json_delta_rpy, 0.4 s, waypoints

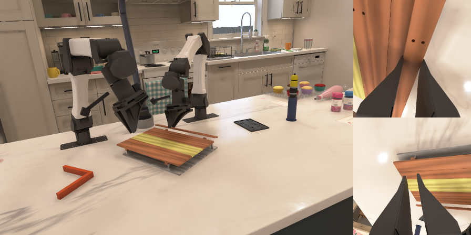R 468 -168 162, 18 36 -92, -90 -31 -30, 14. L 231 57 58, 31 -17 -93, -43 85 -30, 22. Camera 1169 -317 412, -88 38 -30, 41 91 -7

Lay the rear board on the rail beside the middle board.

{"left": {"position": {"x": -0.1, "y": 0.1, "z": -2.4}, "grip": 0.16}}
